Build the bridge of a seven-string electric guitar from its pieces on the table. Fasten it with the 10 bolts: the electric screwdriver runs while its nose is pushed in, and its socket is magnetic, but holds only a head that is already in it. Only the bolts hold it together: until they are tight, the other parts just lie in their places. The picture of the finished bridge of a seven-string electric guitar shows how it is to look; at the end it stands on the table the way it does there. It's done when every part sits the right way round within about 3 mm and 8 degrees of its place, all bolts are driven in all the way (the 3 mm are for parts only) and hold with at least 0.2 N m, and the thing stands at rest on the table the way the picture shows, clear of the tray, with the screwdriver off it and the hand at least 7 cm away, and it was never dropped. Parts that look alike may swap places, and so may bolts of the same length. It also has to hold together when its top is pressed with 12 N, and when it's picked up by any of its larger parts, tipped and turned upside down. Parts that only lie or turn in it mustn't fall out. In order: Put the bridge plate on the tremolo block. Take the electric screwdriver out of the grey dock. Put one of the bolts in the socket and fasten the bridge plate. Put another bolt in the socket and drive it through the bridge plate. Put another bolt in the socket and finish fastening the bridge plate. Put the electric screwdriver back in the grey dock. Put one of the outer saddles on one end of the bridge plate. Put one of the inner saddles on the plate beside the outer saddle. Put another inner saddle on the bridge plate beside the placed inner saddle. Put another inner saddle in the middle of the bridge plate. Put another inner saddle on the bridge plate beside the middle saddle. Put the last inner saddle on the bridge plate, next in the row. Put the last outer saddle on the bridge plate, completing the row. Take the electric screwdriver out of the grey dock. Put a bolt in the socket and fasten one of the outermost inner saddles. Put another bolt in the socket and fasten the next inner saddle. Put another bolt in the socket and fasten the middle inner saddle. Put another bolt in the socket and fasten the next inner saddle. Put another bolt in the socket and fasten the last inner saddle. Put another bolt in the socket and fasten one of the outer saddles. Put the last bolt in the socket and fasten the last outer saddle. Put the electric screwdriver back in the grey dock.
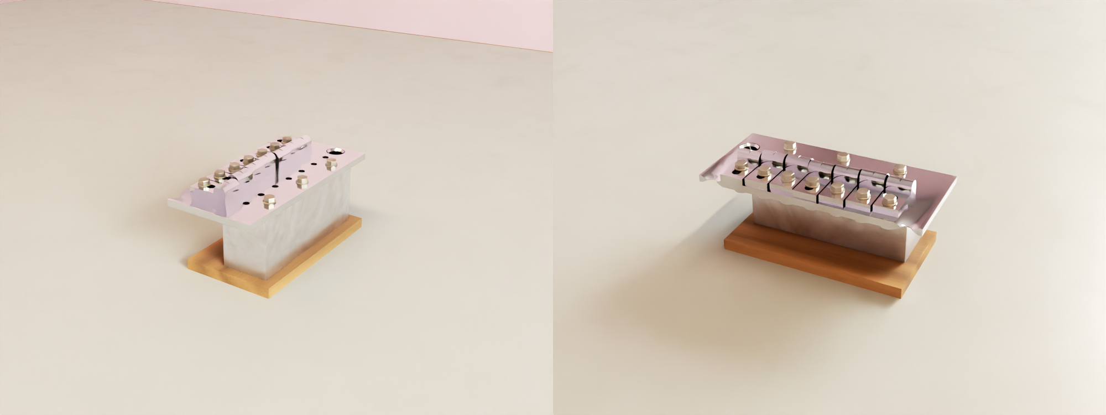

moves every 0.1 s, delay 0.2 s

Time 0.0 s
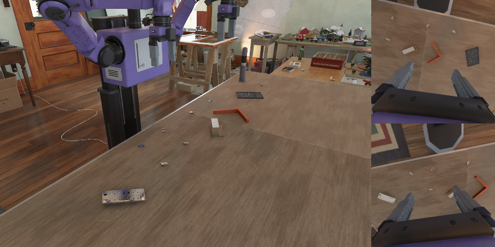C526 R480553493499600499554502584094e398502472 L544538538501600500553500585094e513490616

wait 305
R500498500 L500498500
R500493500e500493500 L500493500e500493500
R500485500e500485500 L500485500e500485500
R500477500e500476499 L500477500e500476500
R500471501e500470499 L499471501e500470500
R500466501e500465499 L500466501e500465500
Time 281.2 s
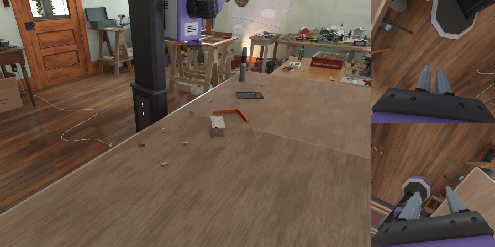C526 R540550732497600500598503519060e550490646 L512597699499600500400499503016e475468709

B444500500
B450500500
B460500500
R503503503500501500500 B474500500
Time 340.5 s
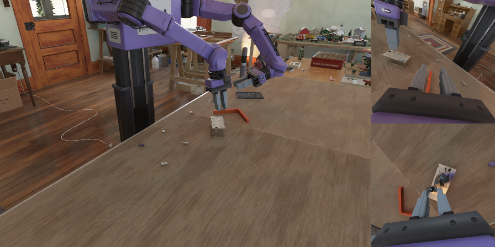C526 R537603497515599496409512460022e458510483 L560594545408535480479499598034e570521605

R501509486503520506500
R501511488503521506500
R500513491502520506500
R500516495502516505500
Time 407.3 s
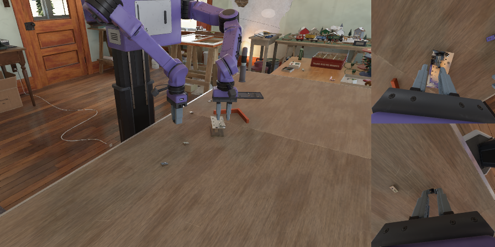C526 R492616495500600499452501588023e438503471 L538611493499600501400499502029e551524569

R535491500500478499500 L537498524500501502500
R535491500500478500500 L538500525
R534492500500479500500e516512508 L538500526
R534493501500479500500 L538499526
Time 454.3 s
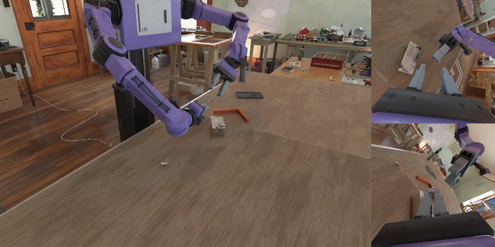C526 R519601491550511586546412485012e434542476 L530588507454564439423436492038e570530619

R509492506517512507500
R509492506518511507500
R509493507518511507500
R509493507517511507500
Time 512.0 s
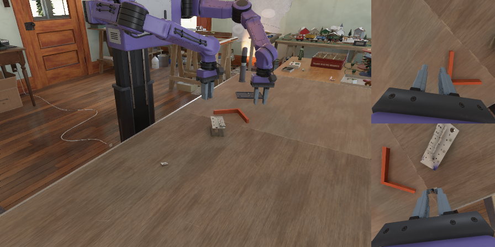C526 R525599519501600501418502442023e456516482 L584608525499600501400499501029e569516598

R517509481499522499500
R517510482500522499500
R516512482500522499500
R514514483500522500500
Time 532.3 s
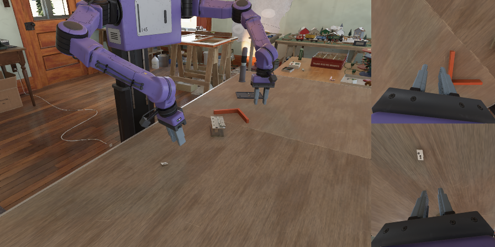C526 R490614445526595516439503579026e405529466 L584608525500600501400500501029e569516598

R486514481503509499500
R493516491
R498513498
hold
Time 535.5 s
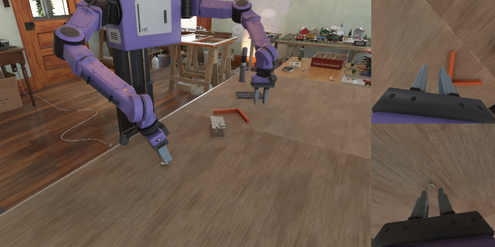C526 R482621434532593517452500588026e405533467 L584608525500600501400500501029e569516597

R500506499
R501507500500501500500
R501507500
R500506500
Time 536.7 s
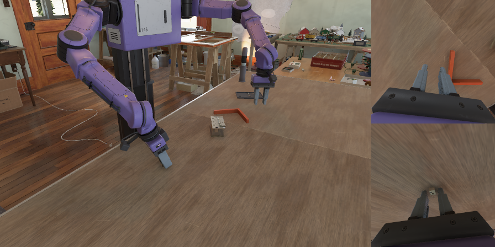C526 R482626434532593516454500589025e407536468 L584608525500600501400500501029e569516597

hold
R500500500500500500474
hold
hold
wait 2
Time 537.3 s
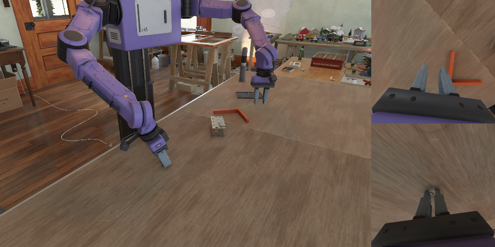C526 R482626434532593516454501589011e407536468 L584608525500600501400500501029e569516597

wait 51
R500494500499500500500 L493497500500499503500
R500484500498499499500 L482492499499498507500
R501478501494496498500 L468486498499497512500
R503478505489493496500 L456481497498496516509
R505483509485490495500 L447479497498495519500
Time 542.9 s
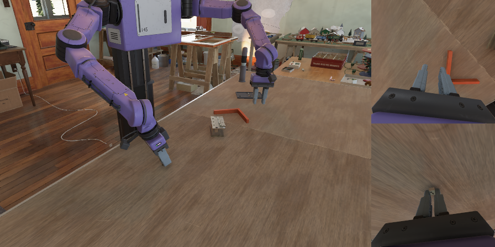C526 R483623434533593515453502588012e404533467 L580606525494600500400494500029e569515599

R507488513483489494500 L444479498498494521500
R508491516483489493500 L443479498499494522500
R508493518483489493500 L444478496499494522500
R509493519483489493500 L444477496498494522500
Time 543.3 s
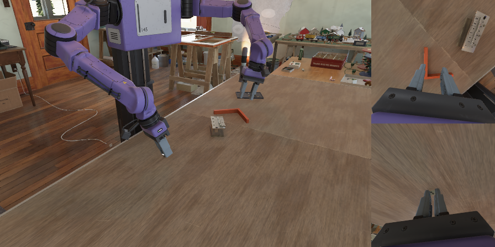C526 R484617437537593503445519581012e398530467 L564600524475597497403475495038e570515602

R509493518483489493500 L444477496498494521500
R509494518483490493500 L445477496498494521500
R510493518483490493500 L445477495498494522500
R510493519483489494500 L449481495498495520500
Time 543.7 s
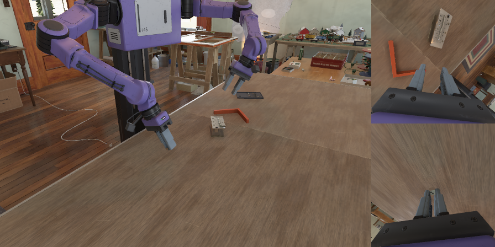C526 R487615444546588488436543564012e391528468 L542590522448585492416448488038e571518606

R509493519483489494500 L454487495499495518500
R509494518483490494500 L464495496499496513500
R509494518483490493500 L475504496499498508500
R509493519483489493500 L486507497
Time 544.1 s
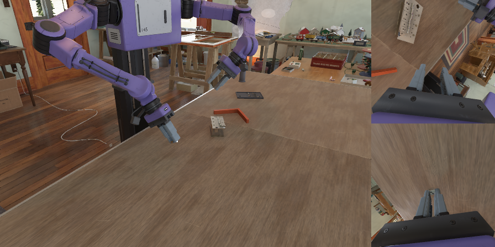C526 R490613451554581478433558547012e389529469 L526584520432572487429431485038e571521607

R510492519483489493500
R510492520483489493500 L498502500
R509492520482489493500
R509493520482489493500
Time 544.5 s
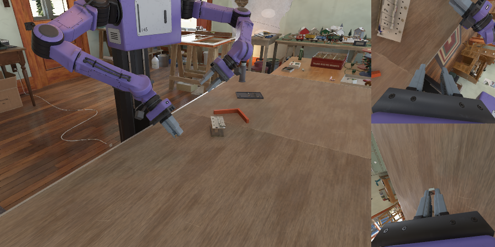C526 R493610458565569469434572521012e386533471 L520586519428567485434426484038e570524606

R509493519482489493500
R510494520482489493500
R509493521482489493500
R509492522483489493500
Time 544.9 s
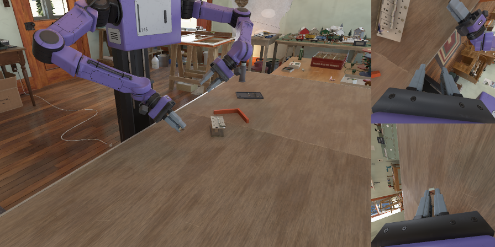C526 R496608466575555465440580495012e384538473 L519586519428567485435426484038e570524606

R508491522483489493500
R509492521483490493500
R509492521482490493500
R509492521482489493500
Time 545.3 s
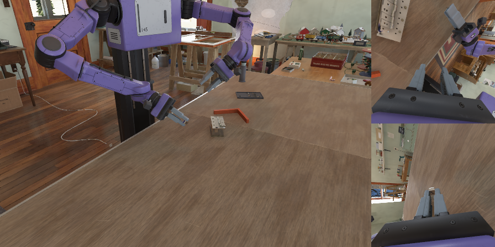C526 R499606473584541465449580470012e384542475 L519586519428567485435426484038e570524607

R508493522482489493500
R508493523483489493500
R509493523483489493500e503512506
R509493523483489493500
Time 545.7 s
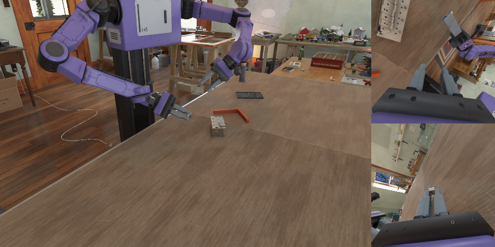C526 R502603481592525469461575446012e385546477 L520586519428567485434426484038e570524607

R509492523482489493500
R508493523482489494500
R508493523482489494500
R507494523483489494500
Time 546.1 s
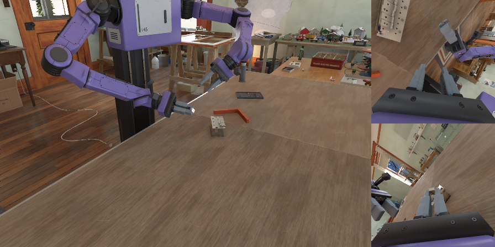C526 R505601488596513477474565429012e386549478 L520586519428567485434426484038e570524606

R508493523483489493500
R508493524483489493500
R508493524482489493500e508507502
R507493524482489493500
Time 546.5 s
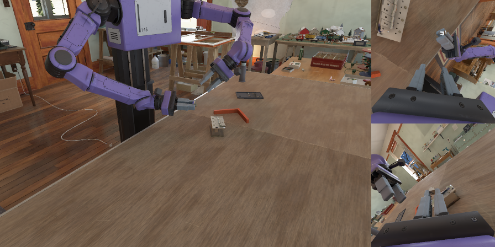C526 R508599497600500491492547412012e390552479 L519586519428567485434426484038e570524606

R507494524483489494500
R507494524483489494500
R507495524483489494500
R506495523483489494500
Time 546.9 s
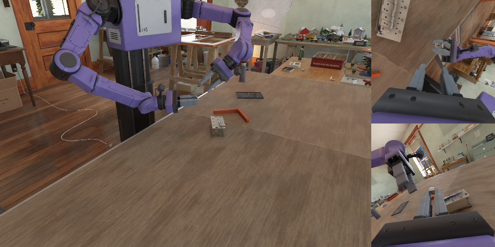C526 R511596506599491505507526404012e394554479 L519586519428567485434426484038e570524607

R506495521485490494500
R504496515489493496500
R502498508494496498500
hold
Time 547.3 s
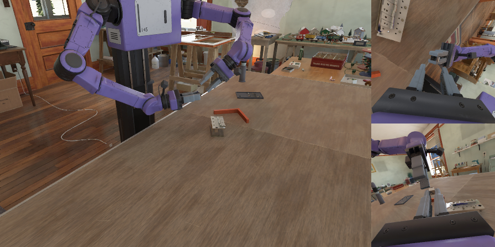C526 R513595513597486520521505402012e398554478 L520586519428567485434426484038e570524607

hold
hold
hold
hold
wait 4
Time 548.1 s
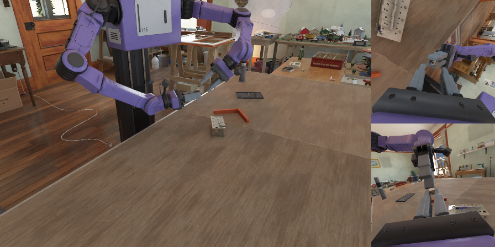C526 R514595515596486523523502403012e399553478 L520586519428567485434426484038e570524607

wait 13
L498501500
L497503499
L495504499
L495505499
L495505500
L495505500
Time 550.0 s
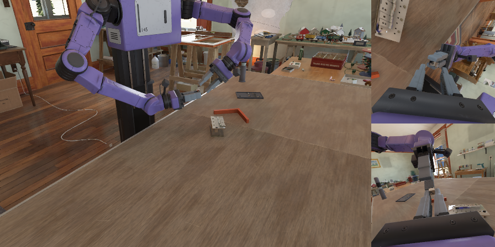C526 R514595515596486523523502403012e399553478 L518587519428567485434426484038e570525606

L495504500
L495504500
L495504500
L495504500
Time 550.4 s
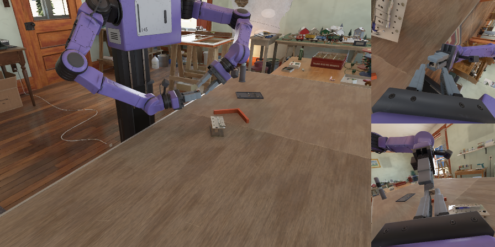C526 R514595515596486523523502403012e399553478 L517589519428567485434426484038e570526605

L495504499
L496504499
L497503499
hold
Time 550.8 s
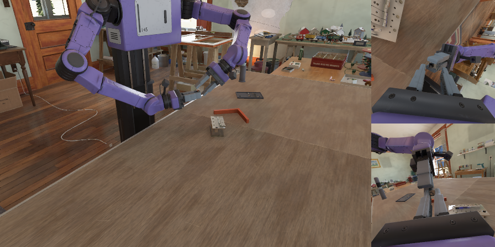C526 R514595515596486523523502403012e398553478 L515590519428567485435426484038e569527604

hold
L500500500500500500462
hold
hold
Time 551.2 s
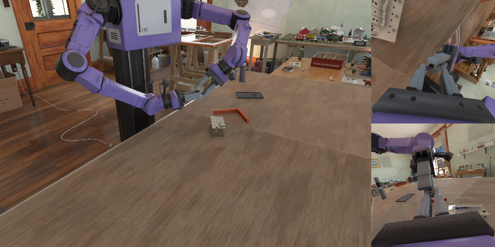C526 R514595515596486523523501403012e399553478 L514591519428567485435426484023e569527604

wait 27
R500499500499500500515
R500499500499500500512
hold
hold
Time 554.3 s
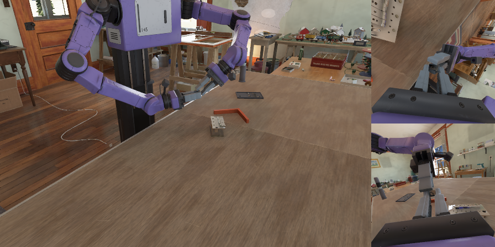C526 R514594515596486523523501403026e398553478 L514591519428567485435426484023e569527604

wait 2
R499500500
R492502499500500501500e491500502
R483503497498501503500 L500499500
R480505495495504508500 L506494502501500499500
R483506494492506513500 L513489503501501496500
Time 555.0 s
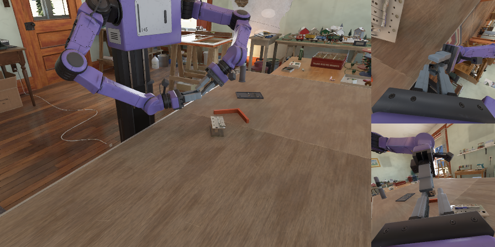C526 R513594514596486523523501403024e398553478 L514591519428567485435426484023e569527604

R487505494491506516500 L519493501501502490500
R489503495492504517500 L522502497501504485500
R490501495493503515500 L521512492502505481500
R491501496494502513500 L520517489502506479500
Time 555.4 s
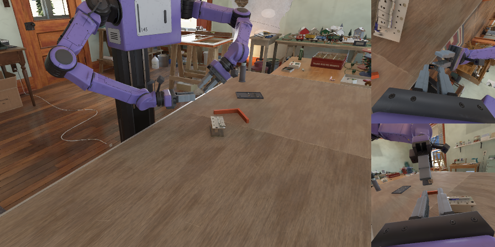C526 R506596512599504517517494402024e386549478 L519588519433573487429431485023e570523604

R492501496495501512500 L519520488502506478500
R493500497496500511500e491491499 L519521488502506478500
R494499498496500510500 L519521488502505478500
R493500498497499510500 L518521487502505478500
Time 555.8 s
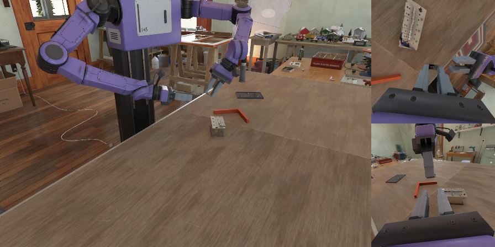C526 R503596511597520513516490402024e382546478 L525594516449586492415449488023e568519597

R492500497497499510500 L517521488501506478500
R491501496497499511500 L516521489501506479500
R491501496497498512500 L515521491501506479500
R490500495498498512500 L512522494502505480500
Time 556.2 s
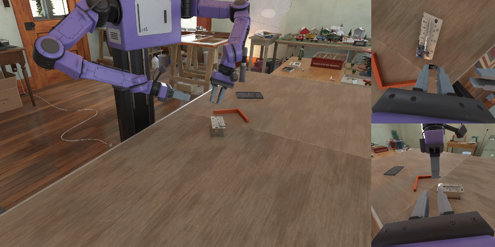C526 R500596510593535513518488402024e382539475 L532603511477597498403477495023e563515584

R490499495498497513500 L507521498501503486500
R489499496499496513500 L503518500
R489499496500495513500 L501512501
R488499497501495513500
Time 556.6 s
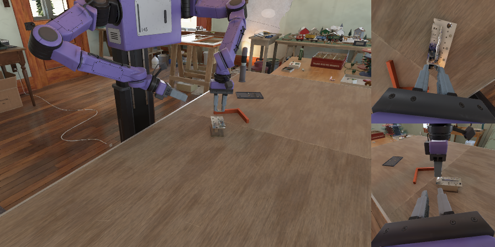C526 R497595508586549514523488403024e384528470 L535611509498600501400498500023e559515577

R487498497502494513500
R485498497503493513500
R484497495505492512500
R483495495507491511500
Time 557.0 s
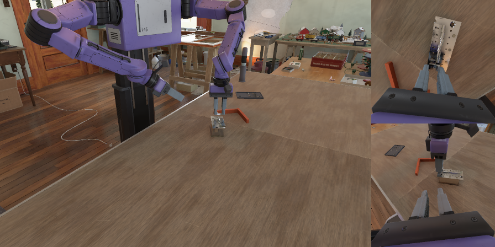C526 R492594507576561521531493405024e388515467 L536613509499600501400499500023e558516577

R482494493510490509500
R481492493512490506500
R481491493514491501500
R480490493516492497500e500485504
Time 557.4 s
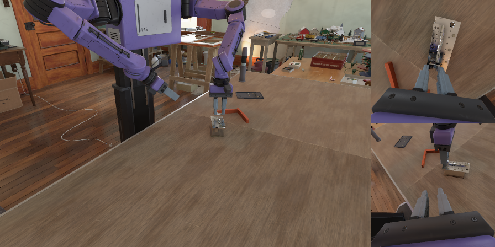C526 R486593505565567535542507410024e396496467 L536613509499600501400499500023e558516577

R481489493517494492500
R482488492516496488500
R484488493514499484500
R486489493512502482500
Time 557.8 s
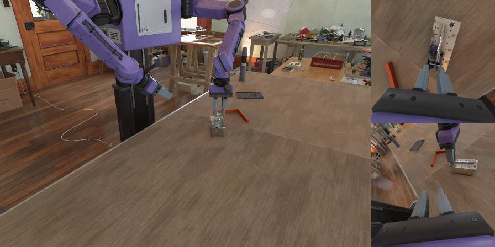C526 R480589502564558551550520415024e394493468 L536613509499600500400499500023e559516577

R488489493509505481500
R489490492507507481500
R489490492506508481500
R489490491504510481500
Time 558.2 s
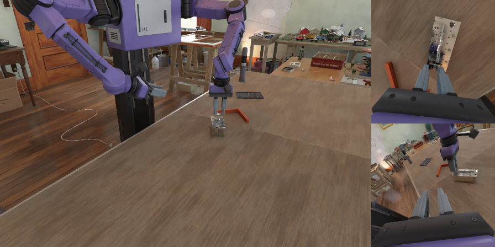C526 R474585499576532556553521417024e378505471 L535613509499600500400499500023e559516577

R490491490502511482500
R490491490501513482500
R491492491500514483500
R491492491499515484500
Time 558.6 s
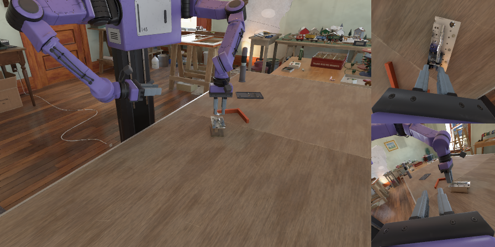C526 R470582495588510547546513412024e368514476 L535613509499600500400499500023e559516577

R491492491498515485500
R491492491498515486500
R494495494498511490500
hold
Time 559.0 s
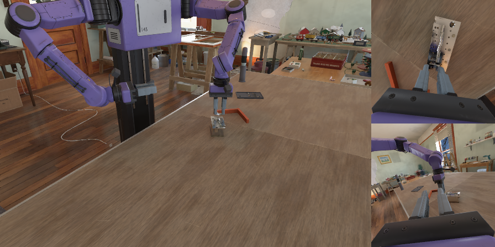C526 R467579492595492530531504405024e365517479 L536613509499600500400499500023e559516577

hold
hold
hold
hold
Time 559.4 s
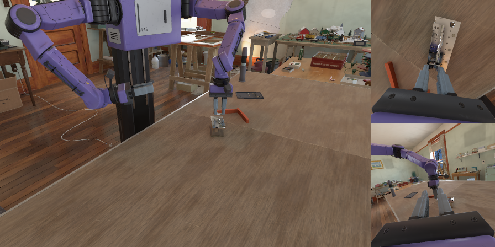C526 R466579491596486523524501403024e366517478 L536613509499600500400499500023e559516577

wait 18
L500502500
L500505500500501499500
L500507500
L500507499
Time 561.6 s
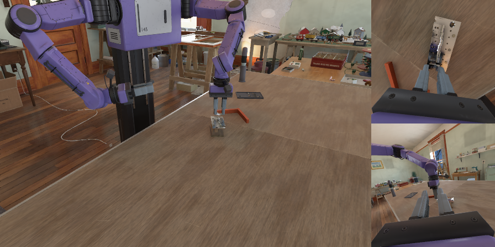C526 R466579491596486523524501403024e366517478 L536614509499600501400499500023e558516577

L501506499
L501505500
L501504500
L500503501
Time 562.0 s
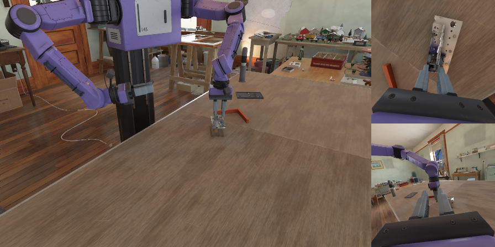C526 R466579491596486523524501403024e366517478 L536616509500600501400500501023e558518576

L500503500
L499503501
L500500501
L500499501
hold
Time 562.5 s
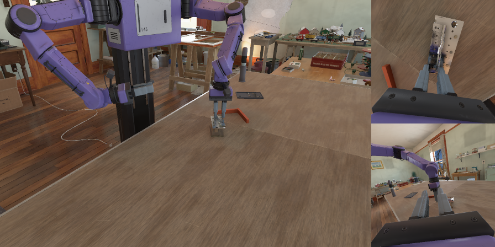C526 R466579491596486523524501403024e366517478 L536617509500600500400500501023e558518576

hold
hold
hold
hold
hold
